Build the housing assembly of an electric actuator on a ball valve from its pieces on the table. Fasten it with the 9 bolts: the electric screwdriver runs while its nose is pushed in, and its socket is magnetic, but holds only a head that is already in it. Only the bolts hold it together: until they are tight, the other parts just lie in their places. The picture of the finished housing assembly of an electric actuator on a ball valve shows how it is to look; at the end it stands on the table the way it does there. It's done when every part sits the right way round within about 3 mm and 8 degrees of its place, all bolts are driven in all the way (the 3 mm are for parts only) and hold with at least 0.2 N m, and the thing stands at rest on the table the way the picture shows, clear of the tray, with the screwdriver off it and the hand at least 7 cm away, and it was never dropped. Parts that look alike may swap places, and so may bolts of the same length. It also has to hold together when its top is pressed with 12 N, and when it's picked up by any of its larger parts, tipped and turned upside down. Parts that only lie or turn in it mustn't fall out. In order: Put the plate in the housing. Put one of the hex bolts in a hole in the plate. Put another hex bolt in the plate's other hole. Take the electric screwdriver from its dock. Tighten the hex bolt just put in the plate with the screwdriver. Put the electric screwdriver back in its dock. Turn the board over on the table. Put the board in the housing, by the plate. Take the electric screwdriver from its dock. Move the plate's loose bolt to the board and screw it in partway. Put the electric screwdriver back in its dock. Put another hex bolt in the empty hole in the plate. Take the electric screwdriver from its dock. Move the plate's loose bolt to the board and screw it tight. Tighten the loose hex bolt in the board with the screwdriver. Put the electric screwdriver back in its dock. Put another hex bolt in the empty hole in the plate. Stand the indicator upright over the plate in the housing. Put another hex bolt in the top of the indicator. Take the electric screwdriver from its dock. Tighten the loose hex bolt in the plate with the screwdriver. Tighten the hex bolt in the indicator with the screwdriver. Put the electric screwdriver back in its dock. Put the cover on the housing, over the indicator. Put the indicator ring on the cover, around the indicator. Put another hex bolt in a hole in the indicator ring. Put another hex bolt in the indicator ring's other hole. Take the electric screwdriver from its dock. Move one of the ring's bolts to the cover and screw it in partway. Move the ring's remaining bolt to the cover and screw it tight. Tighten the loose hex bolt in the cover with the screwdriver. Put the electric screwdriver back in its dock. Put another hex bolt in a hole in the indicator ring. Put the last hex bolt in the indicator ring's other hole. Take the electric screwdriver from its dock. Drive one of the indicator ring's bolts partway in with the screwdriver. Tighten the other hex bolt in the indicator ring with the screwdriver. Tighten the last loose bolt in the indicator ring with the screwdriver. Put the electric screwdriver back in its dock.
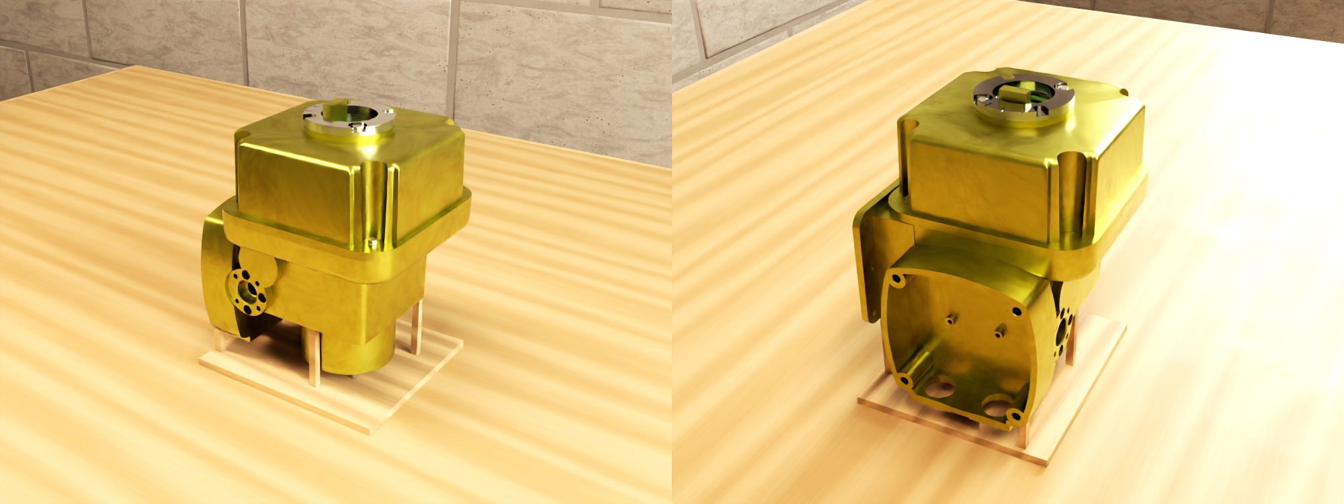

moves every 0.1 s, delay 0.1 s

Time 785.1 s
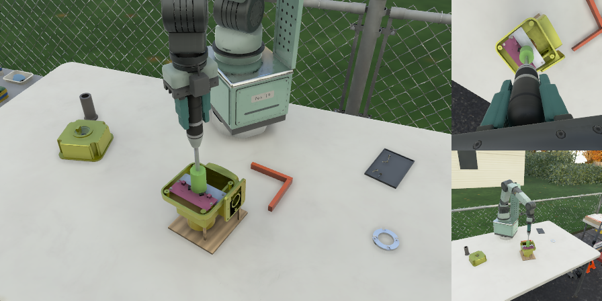C540 R482620418501600500586499550036e484530493

R500503500
hold
R499503500
hold
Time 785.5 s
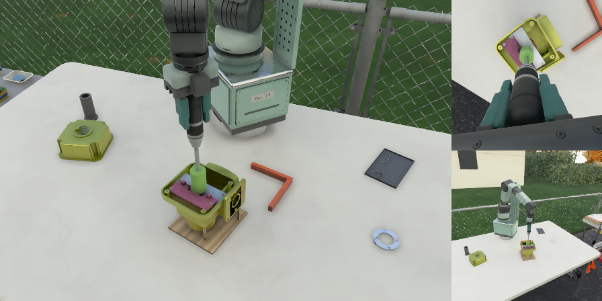C540 R482620418500600500586499551036e484530493

hold
R499504500
hold
R499503500
hold
R499503500
hold
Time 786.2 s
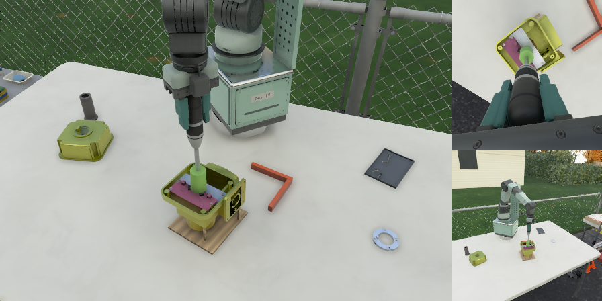C540 R482620418501600500586499550036e484531493

R499504500
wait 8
R499500500
R499495500
R499486501
R497476503
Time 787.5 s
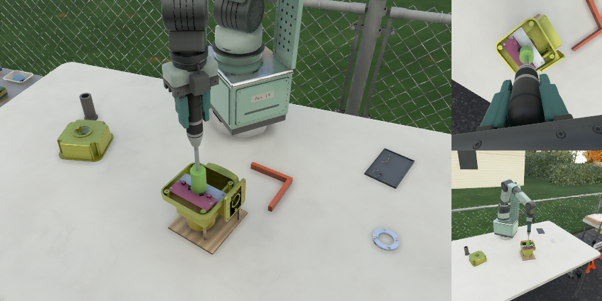C540 R482619418501600500586499550036e484530494

R491465509
R485464516
R476473526
R470488535500501499500
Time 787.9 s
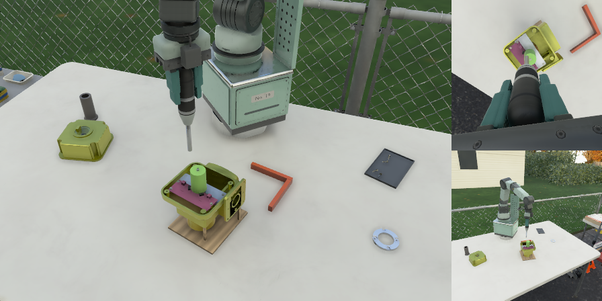C540 R477606423500600500586500550036e486526500

R465498541
R463500543500501500500
R463500543
R465500542500501500500
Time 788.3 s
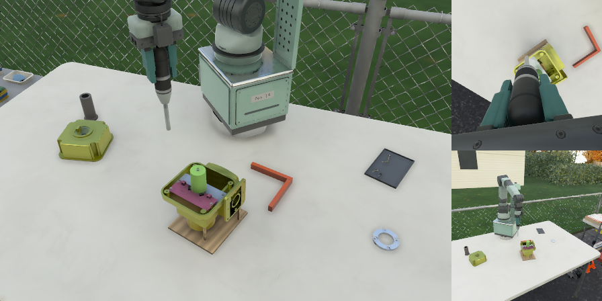C540 R462605440501600500587500549036e487521513

R465499541
R465498541501501501500
R465498540501501501500
R464498542
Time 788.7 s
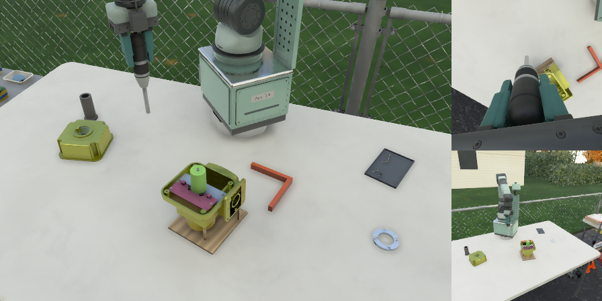C540 R448605458500600500588500548036e489518522

R464498542500501500500
R463498543
R464499540500501500500
R463500541
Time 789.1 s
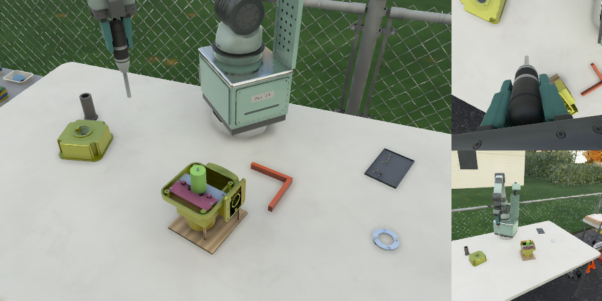C540 R433605475500600500588500547036e489517527

R464500539500501500500
R464499540
R463499542500501500500
R463498541
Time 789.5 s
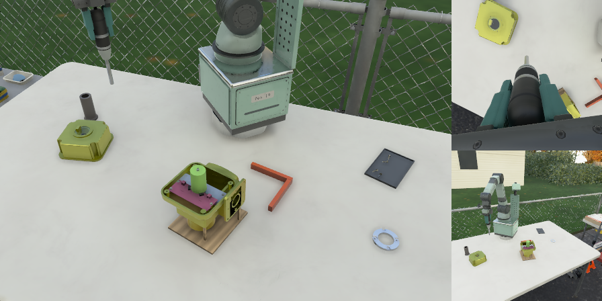C540 R418605492501600500589500546036e485518530

R463499542501502500500
R463498543
R464499542500501501500
R464500541500501501500
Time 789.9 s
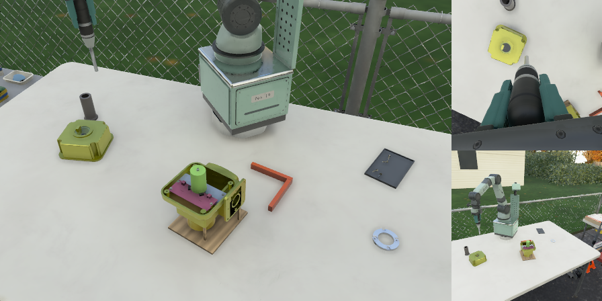C540 R403605510501600500590499544036e477520533

R467505538
R470512536
R474522530500501500500
R478529525
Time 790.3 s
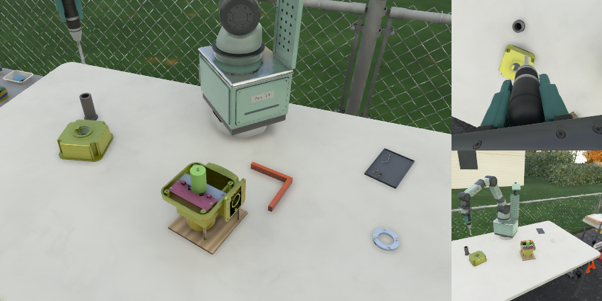C540 R389608526500600500590500544036e467524537

R482537520
R485545518500501501500
R487549514
R487550513500501500500
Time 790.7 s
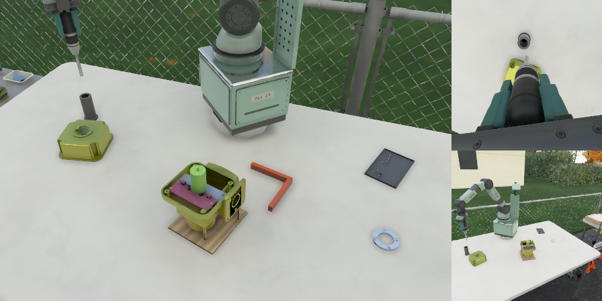C540 R382626534500600500591500542036e457530540

R491548509
R494545505
R497540501
R499538500
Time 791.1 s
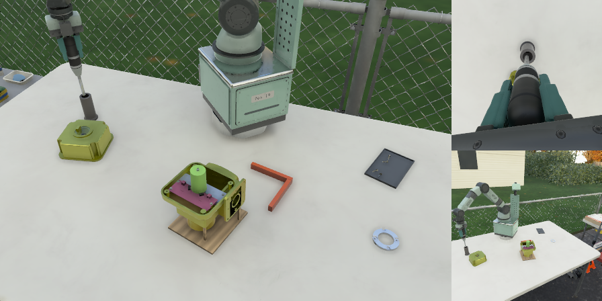C540 R378646538500600500591500542036e446539541

R501534499
R501531499
R501522500
R501514500
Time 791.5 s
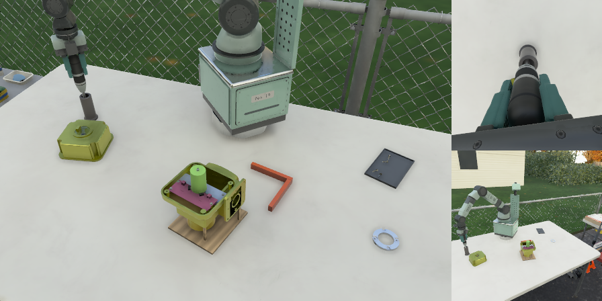C540 R378660537500600500591500542036e439546542

R500505500
hold
R500499500
hold
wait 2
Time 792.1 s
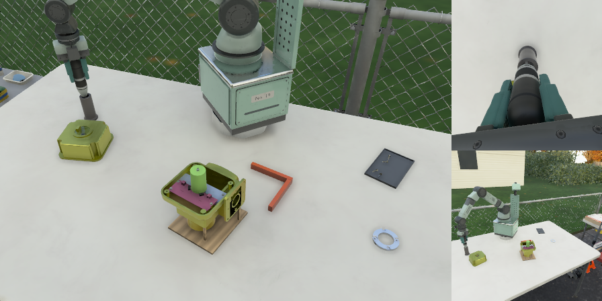C540 R379663538500600500591500542036e438548542

hold
R500500500
R500501500
R500502500
R501503501
R501503501
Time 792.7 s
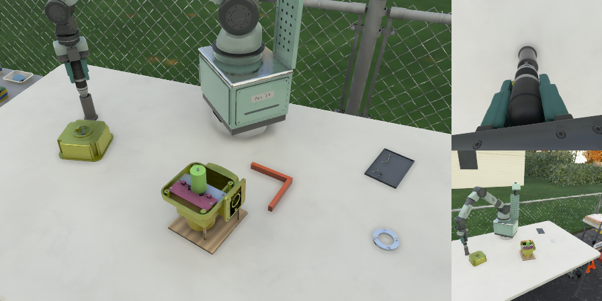C540 R379664538500600500591500542036e437548542

R500503500
R500503500
R500503500
R500503500
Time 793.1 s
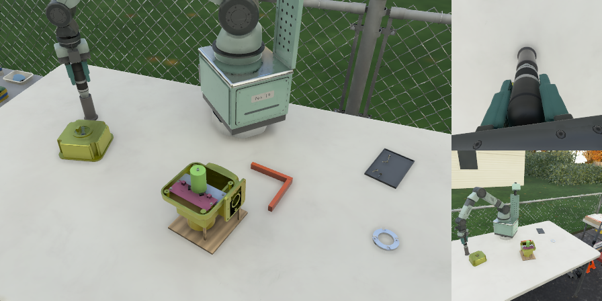C540 R379665538501600500591500542036e437549542

R500499500
hold
hold
hold
hold
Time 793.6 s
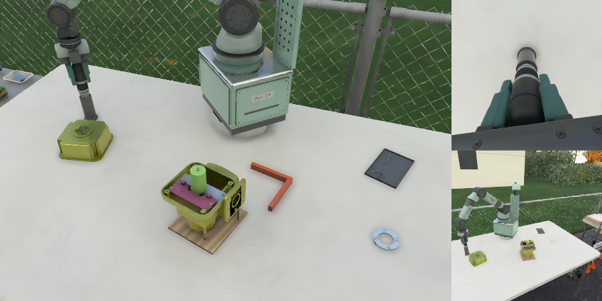C540 R379666538500600500591500542036e436549542

hold
hold
R500499500500500500518
hold
R500500500
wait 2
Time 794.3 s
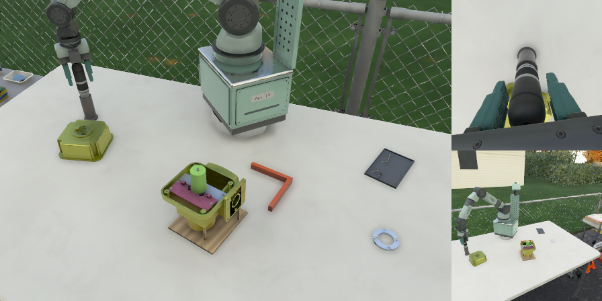C540 R379666538500600500591500542054e437549542

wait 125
R500499500
R500494500
R500486500
R500474500
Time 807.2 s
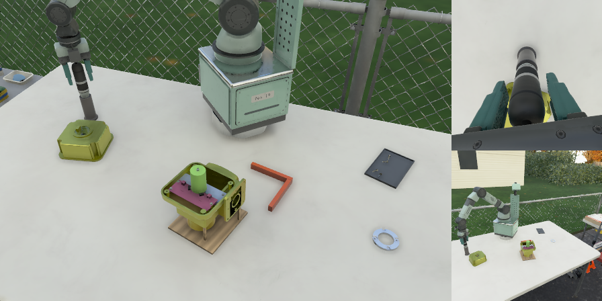C540 R379664538500600500591500542054e437549542

R501464499
R501456499500501500500
R503455497500502500500
R512463488500505500500
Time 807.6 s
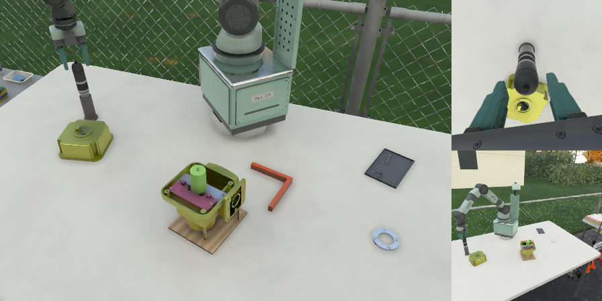C540 R379649537500600500591500541054e443541542

R522474476500507500500
R530487466500509499500
R534496462500510499500
R536500459500510500500
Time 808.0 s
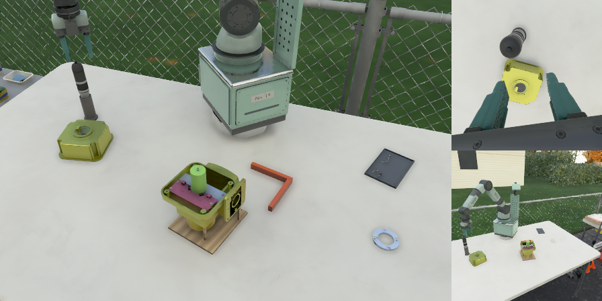C540 R389639527500600500595500531054e453533537

R536500459500510500500
R535501458500510500500
R534502458500509499504
R534501459500509499500
